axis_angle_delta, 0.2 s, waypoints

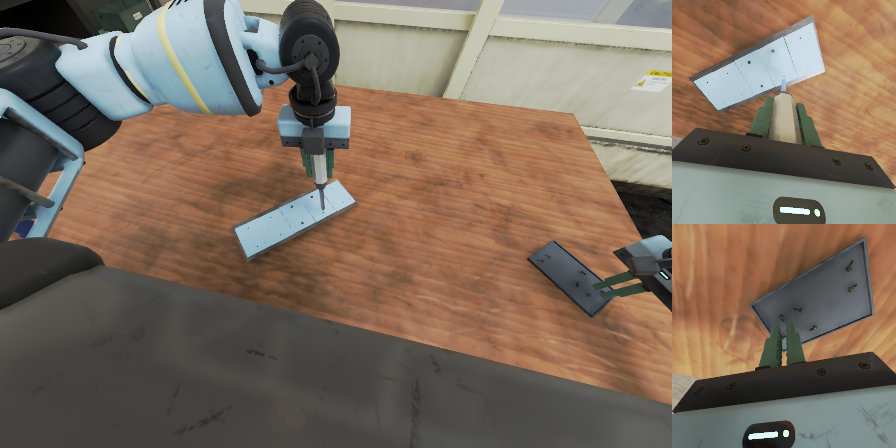R 441 -488 795, 0 0 -100, 89 46 0, 8. L 509 120 922, 0 0 -100, 17 -99 0, 30. Base. Camera 197 15 1247, 51 12 -85, 22 -97 0

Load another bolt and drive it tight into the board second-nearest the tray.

right position: -0.1 0.0 -0.5; gripper: 0.9
left position: 0.0 0.0 0.1; gripper: 1.4
base: 0.0 0.0 0.0
